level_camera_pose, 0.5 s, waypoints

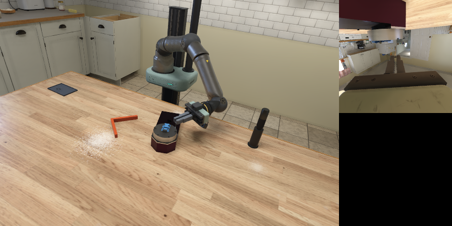R 73 486 723, -84 11 -53, 53 4 -85, 6. Base. Camera 617, 4 53 85, 100 -8 0
R518621431416511447553504415006 B500500500

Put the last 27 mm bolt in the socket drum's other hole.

R519626430416510447554504416000 B500499500
